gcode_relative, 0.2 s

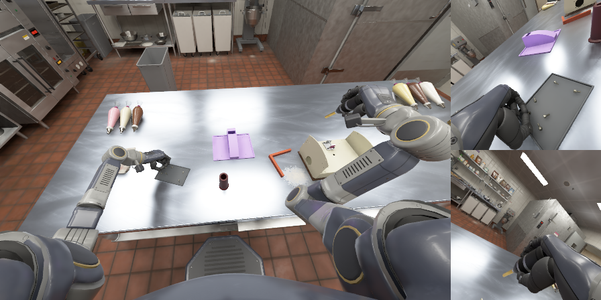R 471 -421 370, 59 -15 -80, 77 -20 61, 27, tips 14 26 124, 24 68 125, 7 69 125, -10 43 56, -22 42 51. L 518 272 -1, -9 -17 -98, -74 67 -5, 0, tips 18 -38 105, 19 -52 106, 6 -44 71, -10 -40 63, -21 -39 57. Base. Camera 107 -6 674, 59 -4 -80, -7 -100 0

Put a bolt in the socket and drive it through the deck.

T1 G91 G1 X0.0 Y0.0 Z0.0 A0.0 B0.0 C0.0 S12.0
T2 M100 (thumb) 0.1 -1.1 0.3
T2 M100 (middle) 0.1 0.0 -1.2
T2 M100 (ring) 0.0 0.0 -1.3
T2 M100 (little) -0.2 -0.1 -1.1
